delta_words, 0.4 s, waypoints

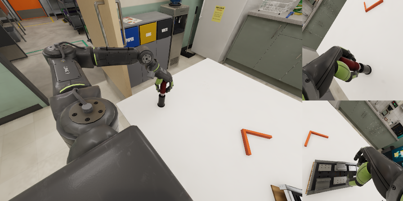R 568 310 -63, 1 100 1, 69 -1 73, 26, tips 16 19 107, 16 75 107, 6 43 74, -10 40 66, -21 39 59. L 66 444 464, -6 100 1, -99 -6 -10, 27, tips 16 -25 124, 23 -68 125, 6 -67 124, -10 -43 56, -22 -42 51. Base. Head 53 49. Camera 572, 0 75 66, 100 0 0

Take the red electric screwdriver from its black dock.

R near 1 open 1t500500500i500500500m500500500r500500500l500500500 L right 3 up 64 near 4 tipaway 0 close 15t500487497i500505499m500504499r500501500l500500500 B500500500 E500500
